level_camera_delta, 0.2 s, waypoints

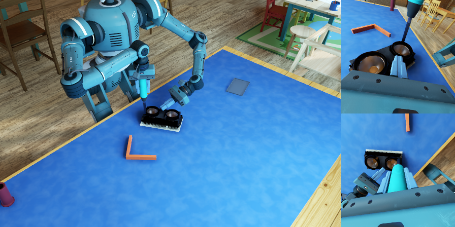R -110 855 1159, 3 100 0, -100 3 -6, 33. L -21 989 1200, -79 39 -47, -51 1 86, 0. Base. Camera 1056, 1 65 76, 100 -2 0

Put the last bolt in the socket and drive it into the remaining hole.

R500498499499500503467 L500509501502500498500 B500500500
